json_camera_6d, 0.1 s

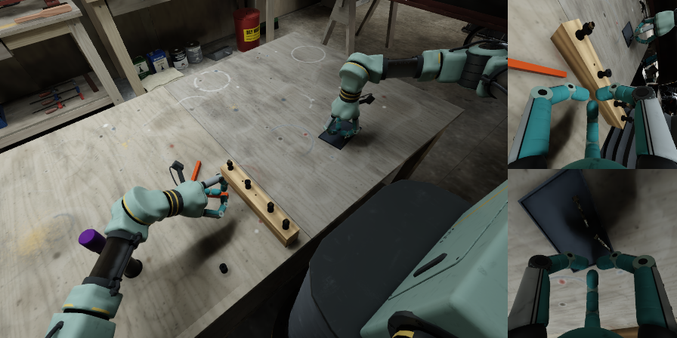R 299 -129 873, 5 62 79, -17 78 -60, 14, tips 0 -15 132, 13 8 133, -13 8 133. L -83 65 676, 64 -7 77, 41 -82 -41, 12, tips 0 14 133, 12 -7 132, -12 -7 132. Base. Camera 661, -5 -62 -78
{"right": {"position": [0.299, -0.129, 0.873], "rotation": [0.985, 0.104, -0.140, -0.168, 0.780, -0.602], "gripper": 0.014, "thumb": [0.000, -0.015, 0.132], "index": [0.013, 0.008, 0.133], "middle": [-0.013, 0.008, 0.133]}, "left": {"position": [-0.083, 0.065, 0.676], "rotation": [-0.657, -0.574, 0.489, 0.405, -0.816, -0.413], "gripper": 0.012, "thumb": [0.000, 0.014, 0.133], "index": [0.012, -0.007, 0.132], "middle": [-0.012, -0.007, 0.132]}, "base": [0.000, 0.000, 0.000]}

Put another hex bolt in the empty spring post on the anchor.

{"right": {"position": [0.323, -0.120, 0.890], "rotation": [0.927, 0.265, -0.264, -0.371, 0.740, -0.560], "gripper": 0.014, "thumb": [0.000, -0.015, 0.133], "index": [0.013, 0.007, 0.132], "middle": [-0.013, 0.007, 0.132]}, "left": {"position": [-0.082, 0.065, 0.676], "rotation": [-0.657, -0.574, 0.489, 0.405, -0.816, -0.414], "gripper": 0.012, "thumb": [0.000, 0.014, 0.132], "index": [0.012, -0.007, 0.132], "middle": [-0.012, -0.007, 0.132]}, "base": [0.000, 0.000, 0.000]}
